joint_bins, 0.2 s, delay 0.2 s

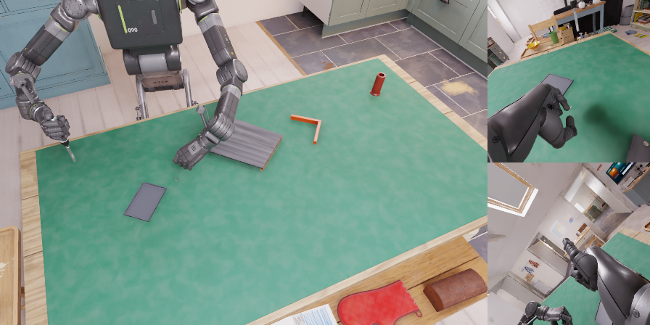R joints 22 53 -22 101 138 -21 9, 528 -209 1074, 17 98 5, 98 -18 9, 0, tips 65 95 80, 22 38 69, 5 37 69, -11 34 67, -28 42 72. L joints 52 18 -36 57 78 -83 -42, 533 107 834, -31 -15 -94, -41 91 -1, 4, tips 18 -33 107, 18 -61 108, 7 -44 74, -10 -40 66, -21 -39 60. Torso joints 310. Base. Camera 1405 168 1826, -64 11 -76, 16 99 1

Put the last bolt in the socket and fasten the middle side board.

128 129 128 129 128 129 129 0 128 128 128 128 128 128 128 128 128 128 128 128 128 128 128 127 129 128 128 127 128 129 11 128 128 128 128 128 128 128 128 128 128 128 128 128 128 128 128 127 126 130
